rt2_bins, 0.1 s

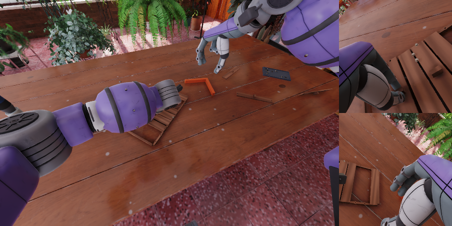R 485 -300 253, 0 0 -100, 98 21 0, 48, tips 15 15 124, 24 78 125, 6 78 125, -10 40 66. L 532 -84 30, 2 -1 -100, -80 -60 -1, 0, tips 15 -37 124, 16 -57 124, 6 -44 66, -10 -42 58. Base. Head -23 50. Camera 176 -30 479, 59 -25 -77, -39 -92 0

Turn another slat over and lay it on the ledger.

0 128 128 128 128 128 128 129 128 128 128 128 128 128 128 128 128 128 128 128 128 128 127 128 128 128 255 128 128 128 128 128 128 128 128 128 128 128 128 128 128 128 128 128
